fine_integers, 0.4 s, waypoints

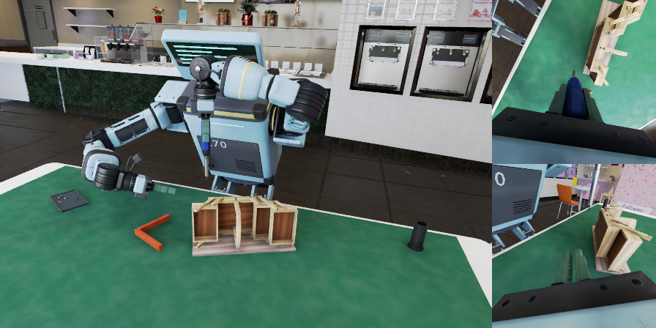R 421 -83 885, -48 82 -31, 76 57 31, 8. L 387 29 1079, 0 0 -100, 91 42 0, 28. Base. Camera 1278 437 1386, -89 -27 -38, -31 95 3
42127,-8294,88489,-6907,-18754,-9173,775,38683,2929,107931,16907,26463,36,2830,0,0,0

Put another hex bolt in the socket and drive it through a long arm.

44936,-15409,86351,-2111,-23395,-10434,888,39809,11807,108131,16919,26474,26,29,-5,18,0
